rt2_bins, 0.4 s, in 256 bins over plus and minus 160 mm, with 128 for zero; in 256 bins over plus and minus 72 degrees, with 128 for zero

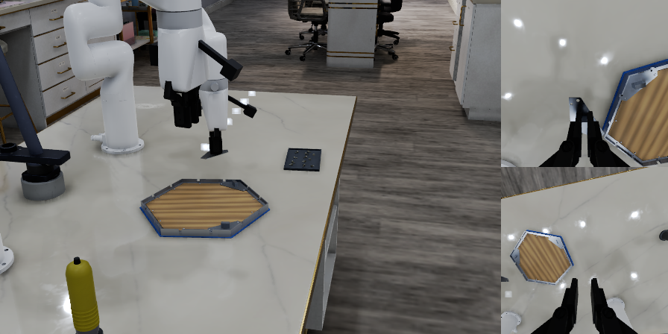R 472 -225 310, 1 0 -100, -17 -98 -1, 18. L 396 185 90, 0 1 -100, 38 -93 -1, 7. Camera 814 -1153 620, -22 89 -39, 97 23 -2

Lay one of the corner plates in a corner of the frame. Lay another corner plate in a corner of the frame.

0 111 54 128 128 128 119 204 99 66 126 128 128 111 255
